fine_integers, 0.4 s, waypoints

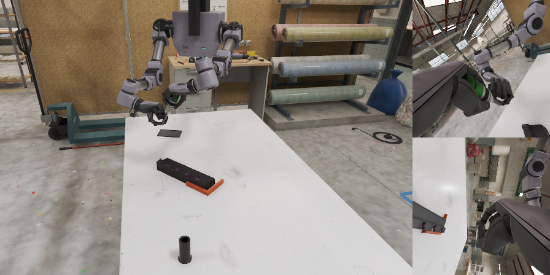R 643 -1 271, 55 64 -53, -67 72 18, 0, tips 16 40 108, 21 51 110, 5 44 66, -12 42 59, -28 39 53. L 648 51 383, -7 -43 -90, 8 90 -44, 29, tips 14 -24 124, 22 -68 125, 5 -67 125, -12 -43 56, -28 -40 51. Base. Camera 1798 491 831, -87 -21 -45, -24 97 2
64339,-53,27085,-6970,20778,6231,0,1575,4006,10827,2120,5107,10963,500,4372,6600,-1160,4157,5865,-2754,3941,5344,64821,5081,38339,-1399,-30112,6907,2861,1402,-2411,12423,2235,-6797,12536,500,-6747,12544,-1178,-4290,5573,-2774,-4009,5056,0,0,0

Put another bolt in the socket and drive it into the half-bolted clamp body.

64348,49,27237,-6971,20772,6239,0,1744,4278,10694,2121,4704,10734,500,4371,6610,-1170,4154,5874,-2734,3956,5265,64852,5116,38429,-1399,-30116,6902,1358,1850,-5700,11225,2236,-5219,12049,400,-5247,11944,-1158,-4295,5573,-2752,-4017,5050,2,-7,0
